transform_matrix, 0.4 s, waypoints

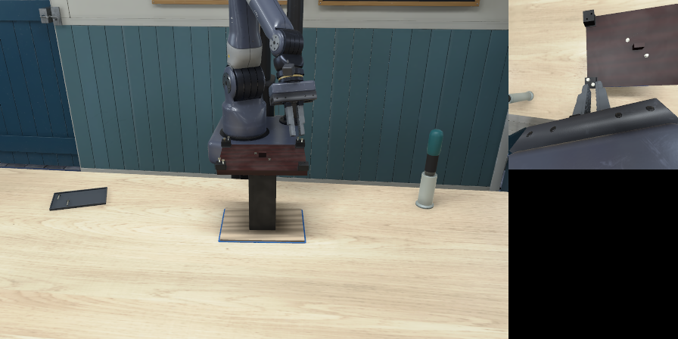R 394 180 226, 45 16 -88, 30 -95 -2, 12. Base. Camera 1507 201 649, -90 -10 -43, -11 99 -1
matrix: 0.840 0.304 0.449 0.394 0.260 -0.953 0.158 0.180 0.476 -0.015 -0.879 0.226; gripper: 0.012
base: 0.000 0.000 0.000

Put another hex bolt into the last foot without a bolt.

matrix: 0.862 0.239 0.447 0.390 0.177 -0.968 0.177 0.162 0.475 -0.073 -0.877 0.252; gripper: 0.017
